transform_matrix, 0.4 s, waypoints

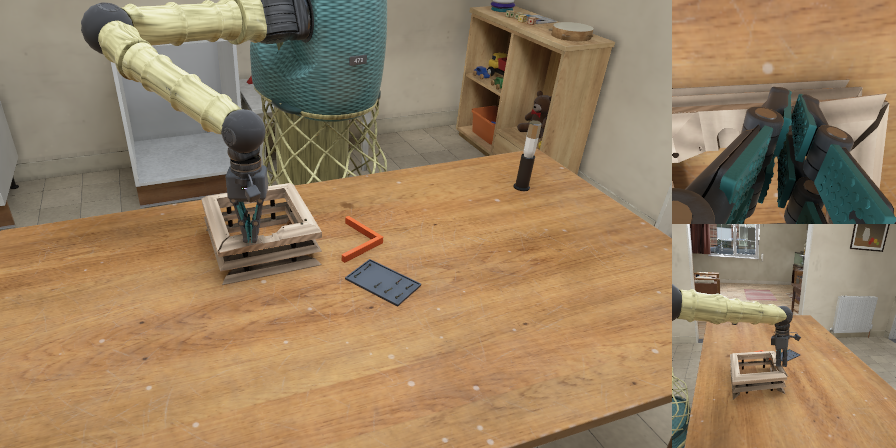R 696 -542 127, 5 -2 -100, -46 -89 0, 5. Base. Camera 1705 -862 816, -74 39 -54, 46 89 1
matrix: 0.888 -0.457 0.053 0.696 -0.456 -0.890 -0.022 -0.542 0.058 -0.005 -0.998 0.127; gripper: 0.005
base: 0.000 0.000 0.000

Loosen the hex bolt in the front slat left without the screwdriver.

matrix: 0.890 -0.452 0.057 0.696 -0.452 -0.892 -0.026 -0.541 0.063 -0.003 -0.998 0.122; gripper: 0.000
base: 0.000 0.000 -0.001
